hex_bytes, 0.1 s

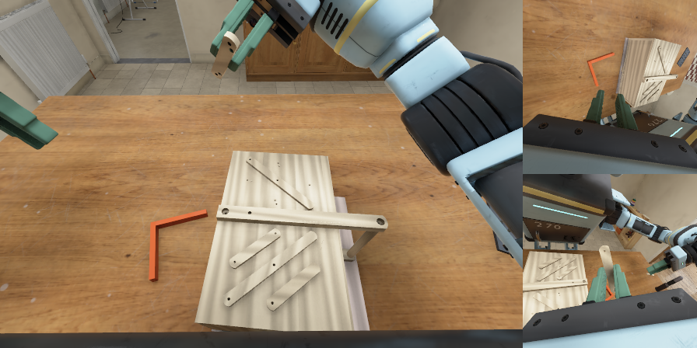R -38 110 270, -51 39 -77, -78 -59 22, 14. L -311 206 232, 49 87 -9, 85 -50 -17, 22. Base. Camera 500, 0 78 62, 100 0 0

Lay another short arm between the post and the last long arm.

7CB7B08308877C779AFF17B673780182A82A76CC17800800800
